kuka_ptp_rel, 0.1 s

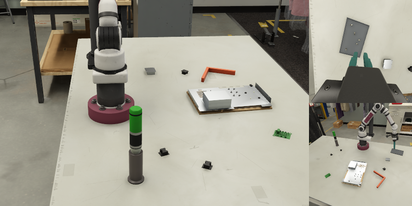R joints -90 31 113 -20 31 -1, 25 413 846, 9 18 -98, 99 4 10, 18. Camera 1 -1324 1496, 11 88 -47, 99 -11 2

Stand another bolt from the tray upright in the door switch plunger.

PTP_REL {A1 -1.19, A2 1.92, A3 -2.45, A4 1.97, A5 2.91, A6 -1.13}
